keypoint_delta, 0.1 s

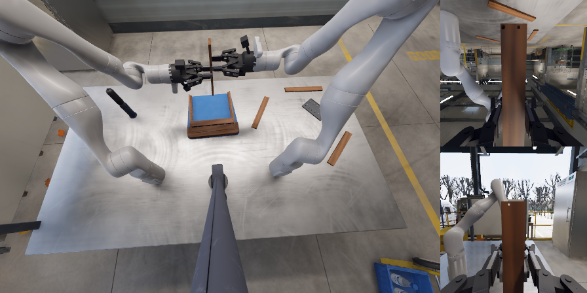R -11 428 526, -100 0 -5, -5 0 100, 47. L -60 469 522, 100 0 6, -6 0 100, 34. Camera 800, 0 93 36, 100 0 0

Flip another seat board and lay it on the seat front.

R498500499500500501500500501 L500500500500500489499500511
